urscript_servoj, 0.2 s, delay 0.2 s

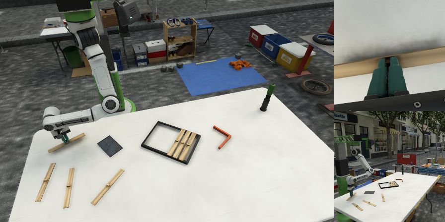R joints -24 38 108 103 -36 -90 68, 510 -275 49, 0 0 -100, 40 -92 0, 7. Torso joints 562. Base. Camera 1449 168 1032, -72 16 -68, 24 97 -3
servoj([-0.4105, 0.6684, 1.8847, 1.8059, -0.6315, -1.5635, 1.1823])
rq_move(237)
set_torso([0.562])
set_base([0.000, 0.000, 0.0000])

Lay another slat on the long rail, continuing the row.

servoj([-0.6704, 0.8076, 2.0334, 2.0010, -0.7047, -1.5653, 1.1558])
rq_move(255)
set_base([0.000, 0.000, -0.0001])
